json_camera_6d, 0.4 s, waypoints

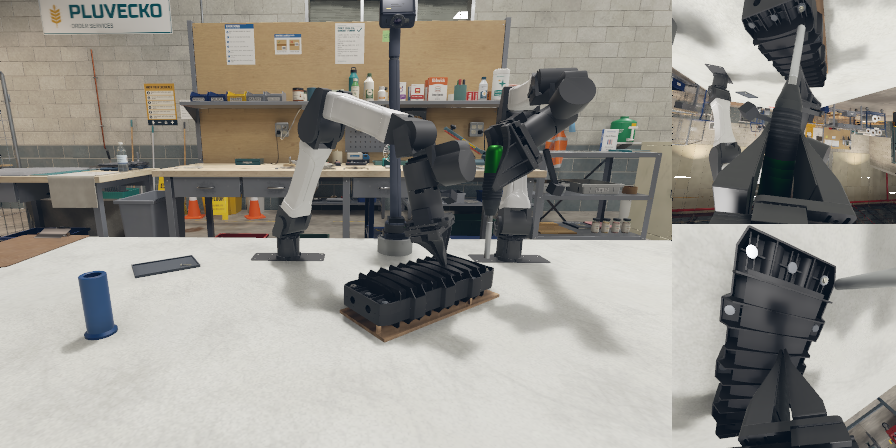R 210 70 713, 21 98 7, 86 -15 -49, 2. L 309 -75 715, -83 56 2, 8 15 -99, 35. Camera 312, 0 -98 -22
{"right": {"position": [0.210, 0.070, 0.713], "rotation": [0.471, -0.162, 0.867, 0.857, -0.149, -0.493], "gripper": 0.002}, "left": {"position": [0.309, -0.075, 0.715], "rotation": [0.553, 0.817, 0.163, 0.076, 0.145, -0.986], "gripper": 0.035}}

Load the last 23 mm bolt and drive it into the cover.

{"right": {"position": [0.210, 0.069, 0.714], "rotation": [0.465, -0.173, 0.868, 0.861, -0.142, -0.489], "gripper": 0.003}, "left": {"position": [0.309, -0.075, 0.715], "rotation": [0.553, 0.816, 0.166, 0.077, 0.149, -0.986], "gripper": 0.025}}
